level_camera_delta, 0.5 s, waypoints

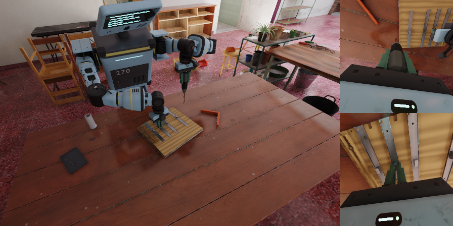R -81 729 714, 0 100 0, 76 0 64, 7. L 77 501 866, 1 100 0, -91 0 -41, 34. Base. Camera 766, -2 66 75, 100 3 0

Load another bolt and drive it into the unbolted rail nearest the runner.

R500499500500500500515 L500499500500500500466 B500500500
